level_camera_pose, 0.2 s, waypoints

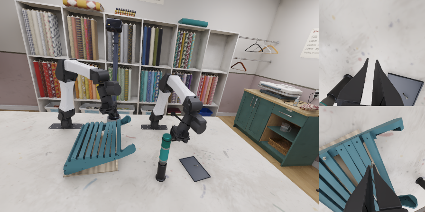R -224 394 763, 26 97 2, 96 -26 6, 6. L 116 464 674, -33 94 -4, 92 33 23, 14. Camera 556, 4 37 93, 99 -11 0
R444599441526597502596474506006 L529616419467594496592533523014

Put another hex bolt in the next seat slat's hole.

R436601445516598508598484511000 L532618418470595497595530510015
